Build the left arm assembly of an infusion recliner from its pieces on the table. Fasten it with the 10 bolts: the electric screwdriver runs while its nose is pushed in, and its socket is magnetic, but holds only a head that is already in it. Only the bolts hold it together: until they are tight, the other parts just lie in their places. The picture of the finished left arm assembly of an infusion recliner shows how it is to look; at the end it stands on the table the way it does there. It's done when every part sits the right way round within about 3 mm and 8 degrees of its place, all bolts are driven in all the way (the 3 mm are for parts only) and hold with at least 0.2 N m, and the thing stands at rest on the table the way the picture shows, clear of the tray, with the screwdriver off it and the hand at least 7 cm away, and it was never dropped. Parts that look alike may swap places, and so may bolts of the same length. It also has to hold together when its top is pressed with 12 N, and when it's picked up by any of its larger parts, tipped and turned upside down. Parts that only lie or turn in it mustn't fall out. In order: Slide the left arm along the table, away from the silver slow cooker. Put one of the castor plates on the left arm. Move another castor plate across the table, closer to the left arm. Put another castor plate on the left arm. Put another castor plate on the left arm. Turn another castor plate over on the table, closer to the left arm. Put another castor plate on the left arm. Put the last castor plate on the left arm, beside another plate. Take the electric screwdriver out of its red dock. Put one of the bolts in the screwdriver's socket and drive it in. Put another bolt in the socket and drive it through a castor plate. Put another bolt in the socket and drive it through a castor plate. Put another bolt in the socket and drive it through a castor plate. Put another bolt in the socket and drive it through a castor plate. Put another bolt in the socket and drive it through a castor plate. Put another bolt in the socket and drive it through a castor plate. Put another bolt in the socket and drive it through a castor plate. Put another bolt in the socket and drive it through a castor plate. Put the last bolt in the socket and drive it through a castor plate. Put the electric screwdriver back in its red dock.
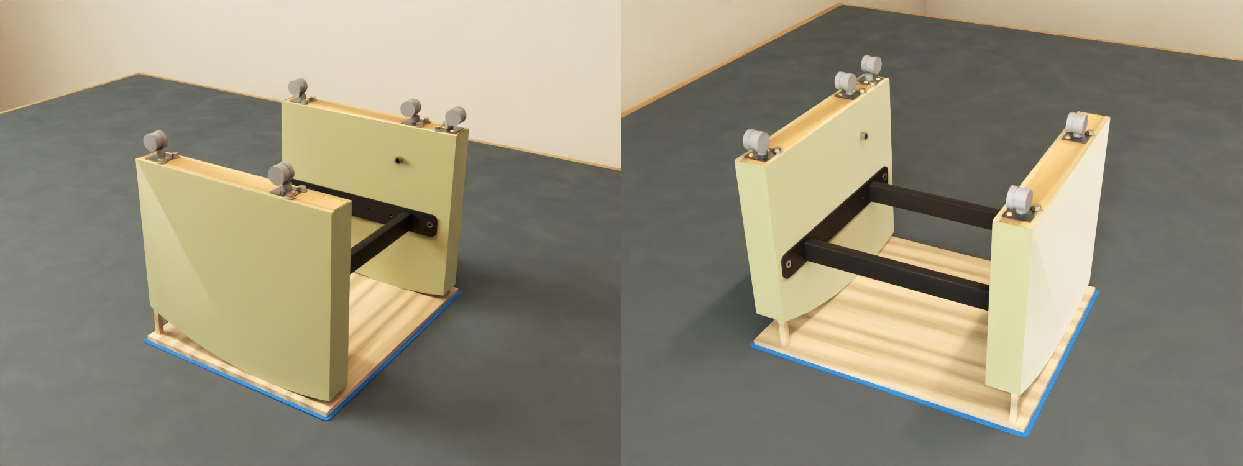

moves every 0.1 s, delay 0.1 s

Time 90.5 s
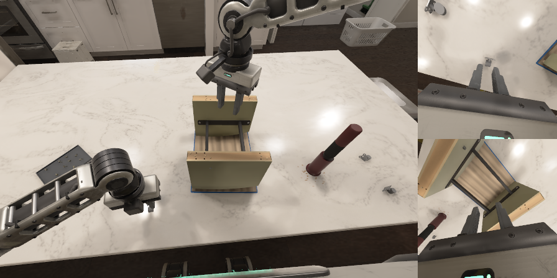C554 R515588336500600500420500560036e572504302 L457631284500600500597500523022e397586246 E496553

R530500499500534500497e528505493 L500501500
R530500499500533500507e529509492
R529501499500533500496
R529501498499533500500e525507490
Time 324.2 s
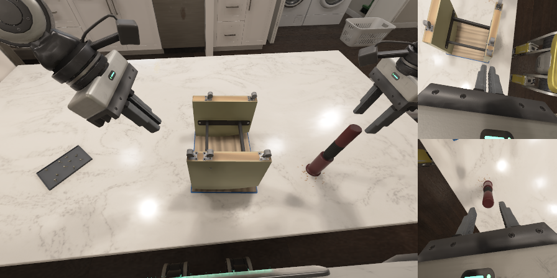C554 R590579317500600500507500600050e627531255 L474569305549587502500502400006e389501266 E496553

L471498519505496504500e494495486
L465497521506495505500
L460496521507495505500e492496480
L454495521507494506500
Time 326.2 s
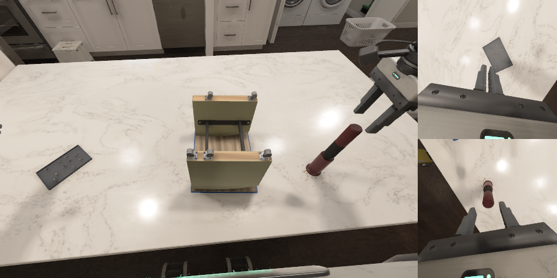C554 R590579316500600500507500600050e627531255 L371588315515592535515533407006e370526225 E496553

L498538498495511502500e500529512
L502536500495513503500e501521516
L505531503495514504500
L506528504495514504500e503516520
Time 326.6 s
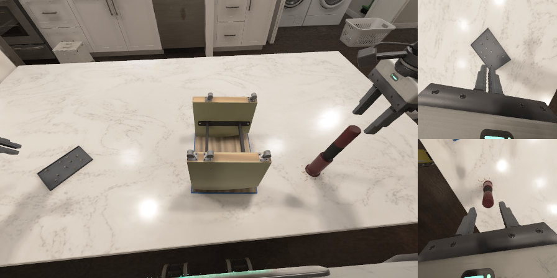C554 R590580317500600500507500600050e627531255 L369606314517595525498525403006e370539230 E496553

L506524505495515504500e503510521
Re500499500 L506519507496515505500
L505516507495515506500
L503512507496514506500e505504521
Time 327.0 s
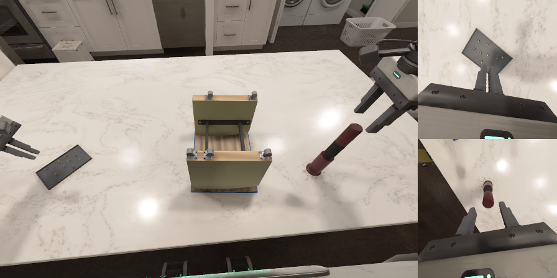C554 R590579316500600500507500600050e627531255 L372616316516598514474518405006e372544239 E496553

L502509508496513506500
L500505508497512506500e504499518
L500504507497510505500
L498501507498508505500e504497514
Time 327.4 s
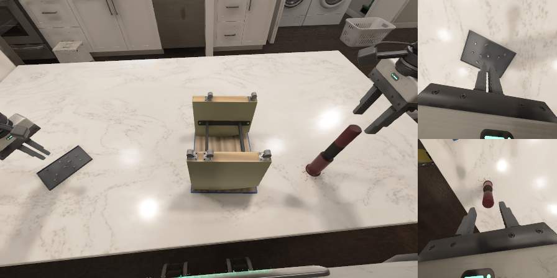C554 R590579317500600500507500600050e627531255 L373621319509600505454508412006e374545248 E496553

L499501506498508504500
L498500505498506504500
L498500503498504503500e501498507
Re500502500 L498499502499503502500
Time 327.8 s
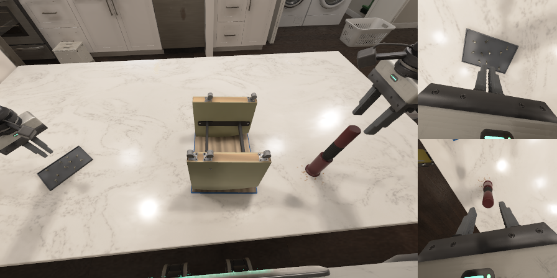C554 R590580317500600500507500600050e627531255 L372622322502600501443502418006e376546253 E496553

hold
hold
L501501500
hold
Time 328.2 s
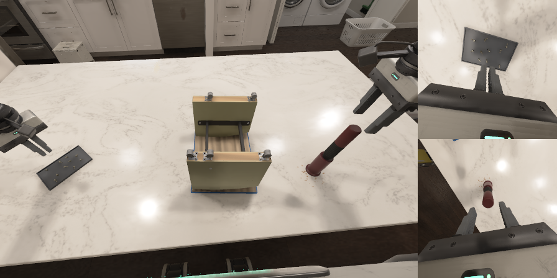C554 R590579317500600500507500600050e627531255 L372621323500600500441500419006e376543255 E496553

hold
hold
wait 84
R500502500 L500501499
R500506501 L499503497
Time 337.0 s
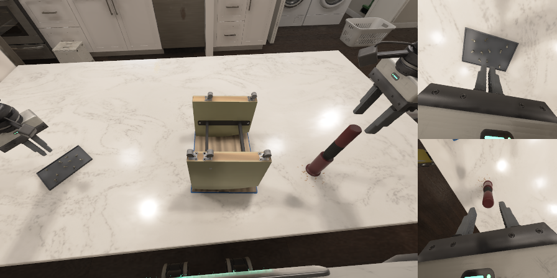C554 R590580317500600500507500600050e627531255 L372621323500600500441500419006e376543255 E496553

R500511501 L499507494500499500500
R499519500 L498512489500498500500
R499526500 L498516485500498500500
R500531500 L498520484500498500500
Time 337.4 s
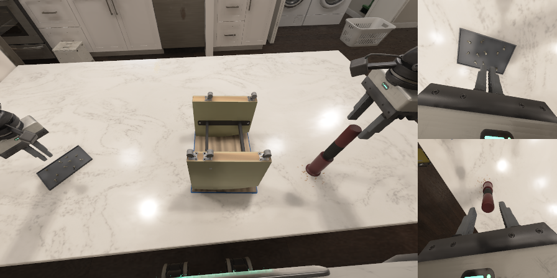C554 R589586317500600500507500600050e627532255 L371625319500600500443500418006e375544253 E496553

R501533500 L498521486500498500500
R501532501 L498519490
R500528501 L499516494500499500500
R499521500 L500511497
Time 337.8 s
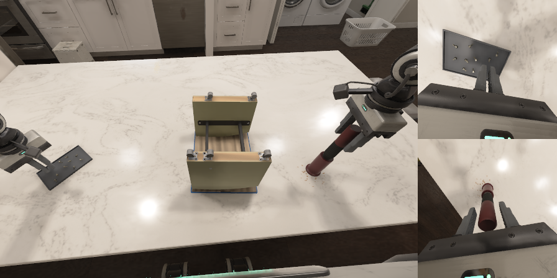C554 R590600317500600499507501600050e627534256 L371634314500600500445500417006e375546250 E496553

R499513500 L500506499
R500506500 L500503500
hold
hold
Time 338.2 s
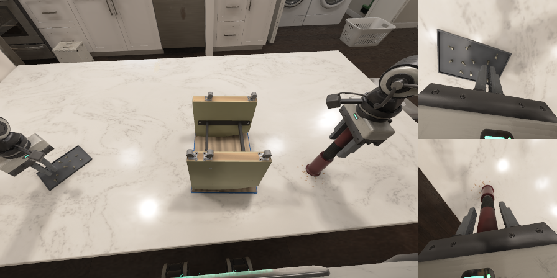C554 R589605317500600500507500600050e626535257 L371637313500600500445500416006e375547250 E496553

R500500500500500500460
R500500500500500500460
R500500500500500500460
R500500500500500500490
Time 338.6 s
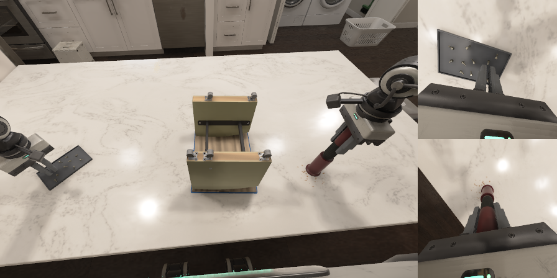C554 R589605317500600500507500600030e626535257 L371637313500600500445500416006e375547250 E496553

R500500500500500500490
R500500500500500500490
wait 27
R500498500
R500491500 L500502500501499500500
R500481500 L500504500501498500500
R500470499 L500505499500497500500
R499464500 L500505500
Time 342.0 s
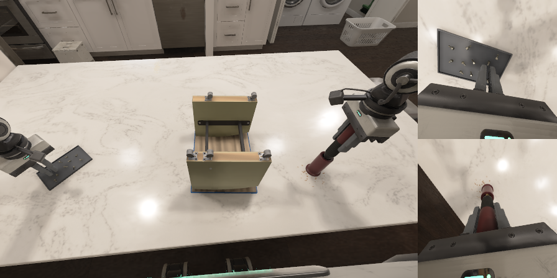C554 R590602317500600500507500600030e627535256 L371637313500600501446501416006e375547250 E496553

R499463500 L500505500500499500500
R500463500 L500504500
R500464500 L500503500
R500467500 L500503500
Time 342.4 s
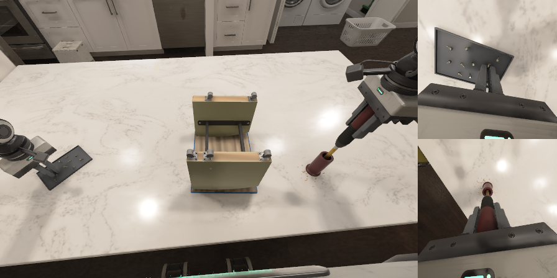C554 R589586317500600500507500600030e627532255 L371639313500600500448501414006e376548251 E496553

R500475501
R500484501 L500502500
R500492500
hold
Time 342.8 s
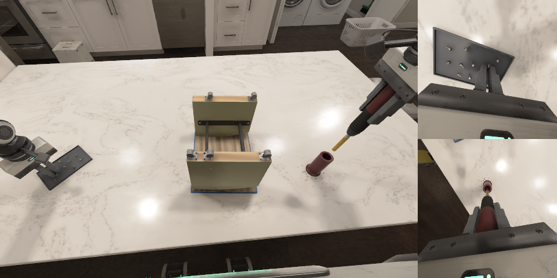C554 R589575317500600500507500600030e627531256 L371640314500600500448501414006e376549251 E496553

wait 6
L500502500500500500503
L500502500500500500503
L500502499500500500503
hold
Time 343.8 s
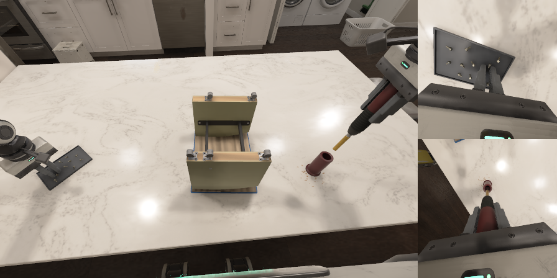C554 R589574317500600500507500600030e627531256 L371640314500600500448501414008e376549251 E496553

R499499500 L499502498500500500496
hold
hold
hold
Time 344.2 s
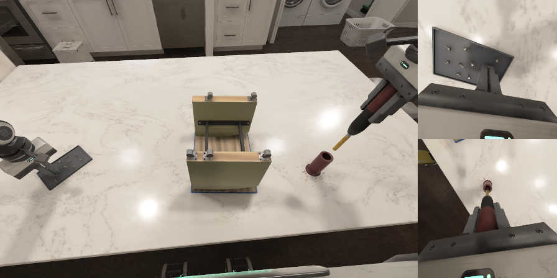C554 R589574317500600500507500600030e627531256 L370640313500600501448501414002e376549251 E496553

hold
hold
hold
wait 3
L501502501500500499505
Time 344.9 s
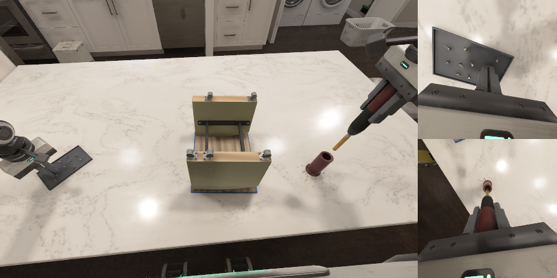C554 R589574317500600500507500600030e627531256 L370640313500600501448501414002e376549251 E496553

hold
L500502500500500500500
L500502500500500500495
hold
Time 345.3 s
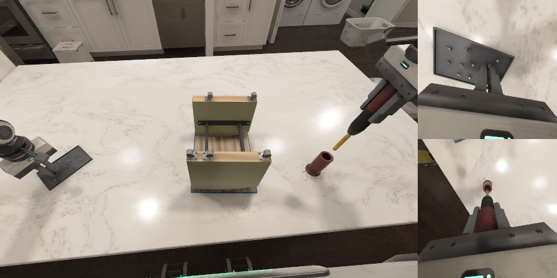C554 R589574317500600500507500600030e627531256 L371640313501600500449501414005e376549251 E496553

hold
hold
hold
hold
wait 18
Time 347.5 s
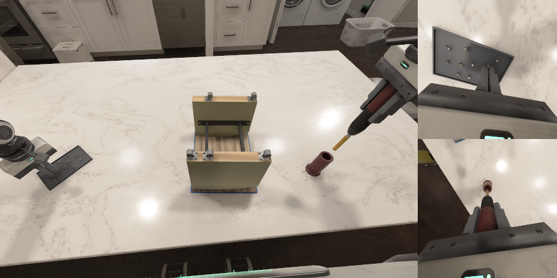C554 R589574317500600500507500600030e627531256 L370640313501600500449501414001e376549251 E496553

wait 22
R498499499
R493499495
R486499488
R477499480
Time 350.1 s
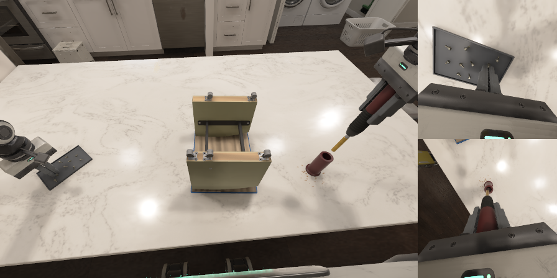C554 R587574315500600500507500600030e627531256 L370640313501600500449501414001e376549251 E496553

R469499474
R464499470e499496502
R461499470 L501501500
R459499474 L501498500
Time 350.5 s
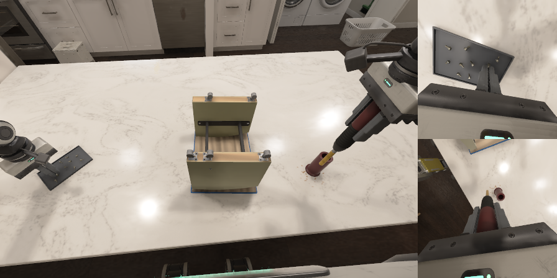C554 R573575303500600500507500600030e627531256 L370641313501600500449501414001e376549251 E496553

R456499479e489494528 L503493499500500499500
R453499486 L509488499499499496500e496497495
R451500491e475491547 L520487498498498491500
R450500493 L532489496496496486500e498500497
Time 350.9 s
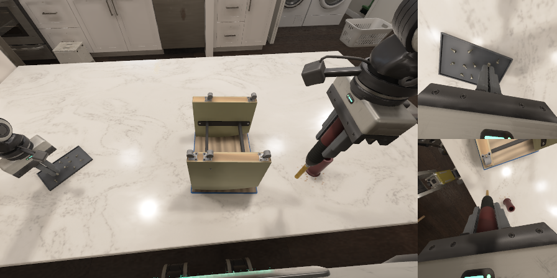C554 R553574295500600500507500600030e622529268 L374637313505600500449502414001e375547250 E496553

R449499494e463487547 L542491496496495481500
R450499493 L549494493494495478500
R450497494 L552492493493494477500
R450500493 L554493493493495477500
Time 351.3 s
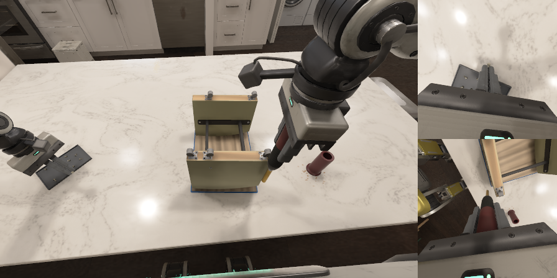C554 R531573292500600500507500600030e606523289 L393632311534594494458509410001e375547250 E496553

R449500494 L553493494493495477500
R449499494 L552492493492495477500
R450499494 L552492493491495477500
R451499495 L552492493491496477500
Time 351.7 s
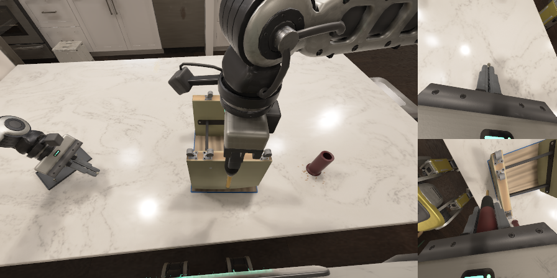C554 R509573289500600500507500600030e582521303 L417628308564575488469511406001e377551251 E496553

R451500499e449494509 L551491494491496477500e509515507
R452501505 L550490494491496477500
R454502511 L550490493491497478500
R455503518 L549490493491498478500
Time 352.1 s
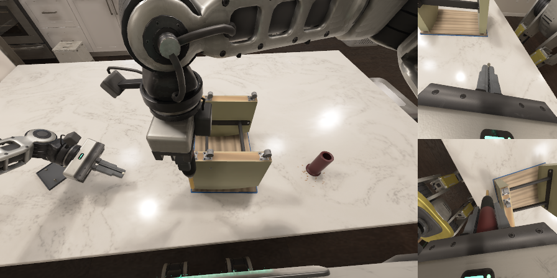C554 R487574290500600499507501600030e559519308 L439625305587547483478507403001e381559254 E496553

R457504523 L545490495491498480500e515526502
R460504523 L538491496493498485500e514526497
R467502519 L530491495495499490500e511521494
R478501514 L521492496498500495500
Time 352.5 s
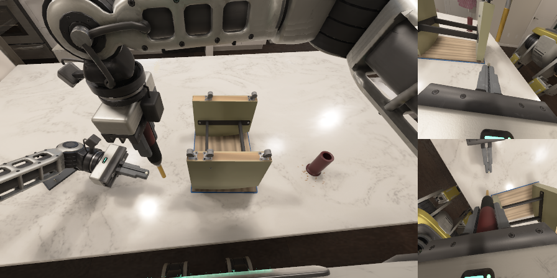C554 R469576298500600499507501600030e542521307 L458620303596520482481501402001e387570254 E496553

R488501509 L513494497
R495501505 L508496498500500499500
R499501502 L504498499
L502499500
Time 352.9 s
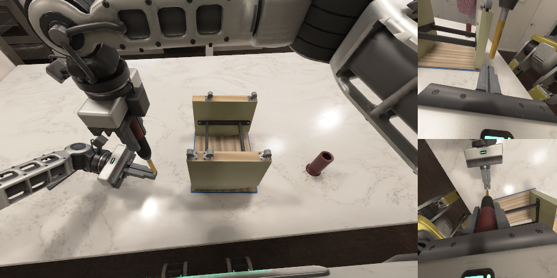C554 R464577301500600500507500600030e536522306 L463618301597516481481500402001e388573253 E496553

hold
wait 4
R500500500
hold
hold
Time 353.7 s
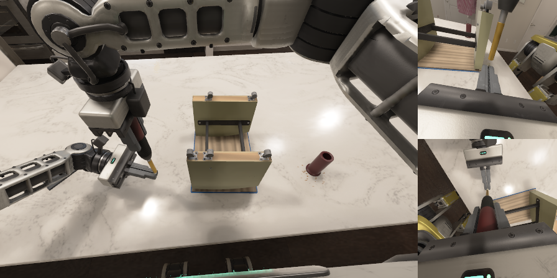C554 R464578301500600500507500600030e536522306 L463618301597516482481500402001e388573253 E496553

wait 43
L501498500
L501495499
L500494499
L500495500
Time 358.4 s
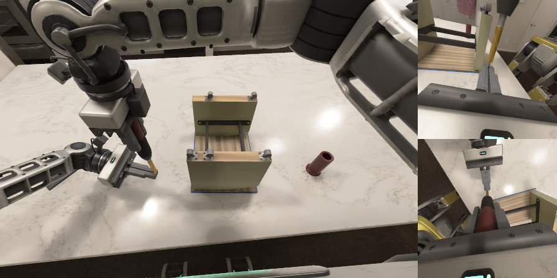C554 R464578301500600500507500600030e536522306 L464617301597516481481500402001e388572253 E496553

L501497500
hold
R500499500500494500500 L501498500
R500500500500486500500
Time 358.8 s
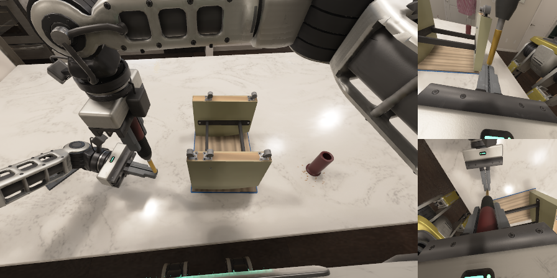C554 R464578301500600500506500600030e536522306 L464616301597516481481500402001e387572253 E496553

R500500500500481500500
R500501500500480500500
R500501499500481500500
R500500500500481500500
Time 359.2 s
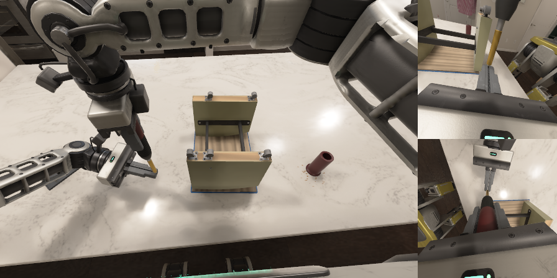C554 R464578301500600500478500597030e536523306 L464616301597517482481500402001e387572253 E496553

R500500500500481500500
R500500500500481500500
R500500500500481500500
R500500500500481500500 L500500499500500501500
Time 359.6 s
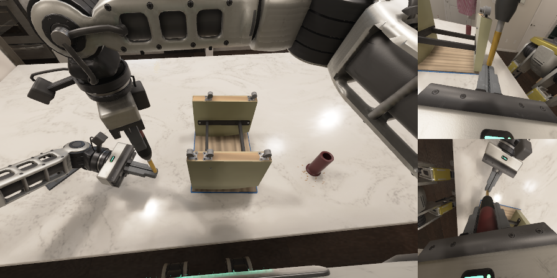C554 R464578301500600500450500587030e536524306 L464615301597516482481500402001e387572253 E496553

R500500500500481500500
R500499500500481500500
R500499500500481500500 L500500500500500501500
R500499500501481500500 L500500500
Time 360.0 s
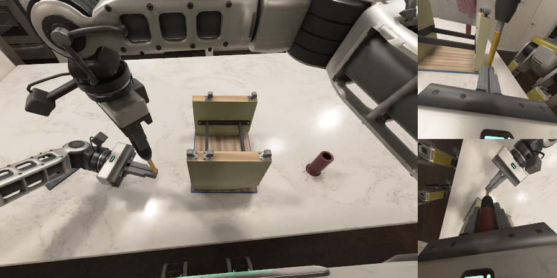C554 R464578301500600500427501568030e536524306 L464615301597517482481500402001e387571253 E496553

R500499500501481500500
R500499500500482500500 L500500499500500501500
R500499500500494500500
R500499500501510500500
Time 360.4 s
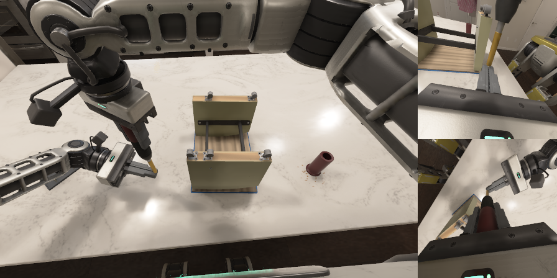C554 R464578301500600500412500547030e536525306 L464615301596519482482500402001e386571253 E496553

R500499500501518500500 L499500500501501501500
R500499500500520500500
R500499501500519500500 L500500500500500501500
R500499500501519500500
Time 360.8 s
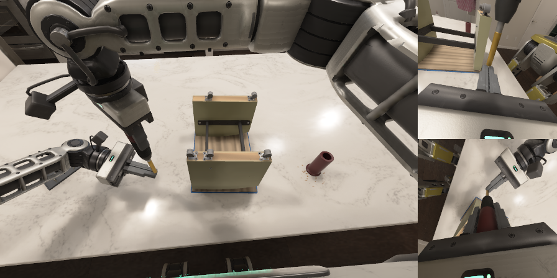C554 R464578301500600500427500568030e536524306 L464615301596520481481500402001e386570253 E496553

R500499500501519500500 L500500500500500501500
R500499500501519500500
R500499501500519500500 L500499500500500501500
R500499501500519500500
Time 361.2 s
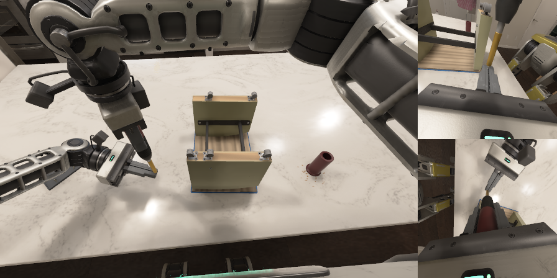C554 R464578301500600500450500587030e536524306 L464615301596521481481500402001e386570253 E496553

R500499500501519500500 L500500500501500501500
R500500500501519500500 L499500500
R500499500501519500500 L499500500500500501500
R501499500500520500500
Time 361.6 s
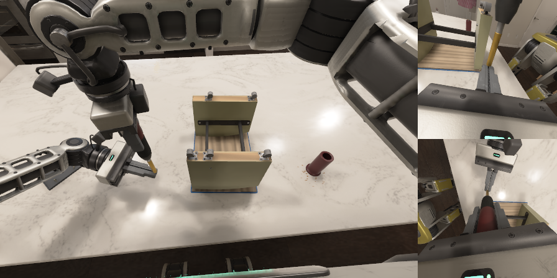C554 R464578301500600500477500597030e536523306 L464615301596523482481500402001e386570253 E496553

R501499500500519500500 L500500499500500501500
R500499500500518499500
R500499500500512499500
R500500500501505500500
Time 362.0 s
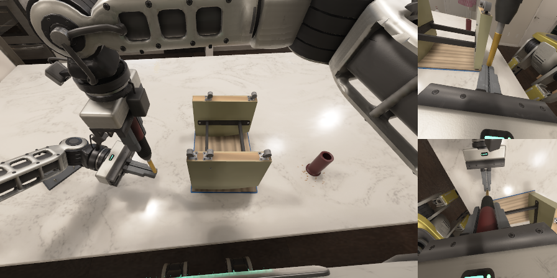C554 R464578301500600500505500600030e536523306 L464615301595524482481500402001e385569253 E496553

hold
R501499501 L500499500
hold
hold
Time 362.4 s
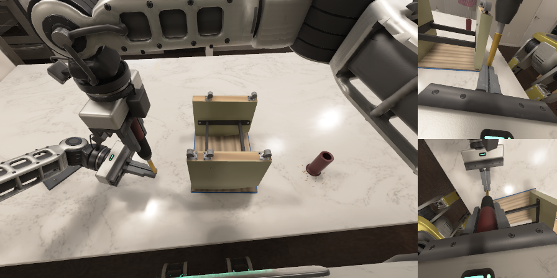C554 R464578301499600500507500600030e536522306 L464615301595524482481500402001e385569253 E496553

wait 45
L500500500500500500514
L500500500500500500510
hold
hold
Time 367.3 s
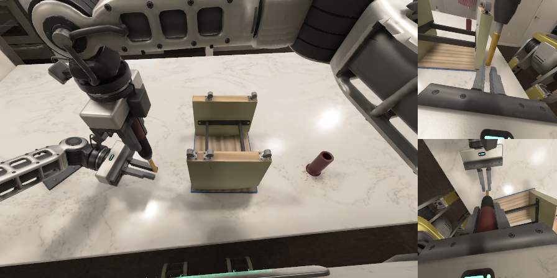C554 R464578302500600501507499600030e536522306 L464615301595524482481500402011e385569253 E496553

L499500500
R499499499499500500500 L496499501
R500498499 L492499502501500500500
R504494500 L486498503504501501500
R508487501 L481499503509503503500
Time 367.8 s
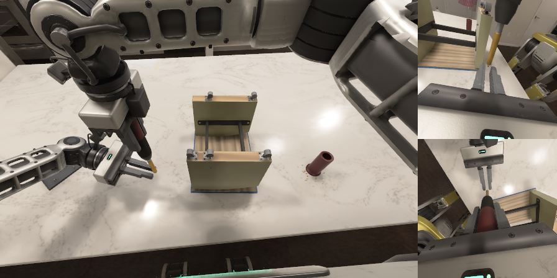C554 R464578301500600500507500600030e536522306 L462615302595524482481501402011e385569252 E496553

R513478502 L477502505515505505500
R518470503 L474504506521507506500
R521465503 L473506506525509507500
R522463503 L472507506527511508497
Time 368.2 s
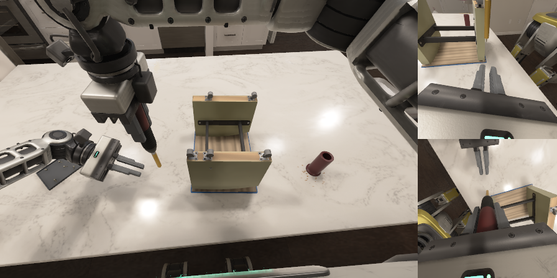C554 R469569302500600500507500600030e541518307 L452616304592535482474520406011e383565251 E496553

R523462503 L472508507527513509505
R524463503 L472508507527514509500
R525467502 L472508506526516509500
R525476502e523483495 L472508506525517509500
